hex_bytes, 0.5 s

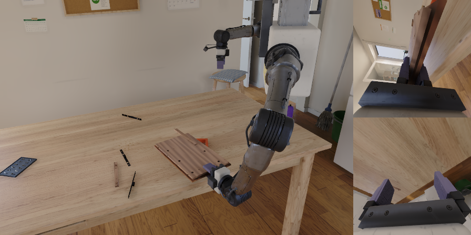R 257 454 1689, 0 100 0, 24 0 97, 94. L 98 675 914, -52 0 85, 0 100 0, 15. Base. Camera 763, -2 43 90, 100 4 0

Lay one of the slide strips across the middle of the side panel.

80080080080080080000080B730803800800800FE7800800800
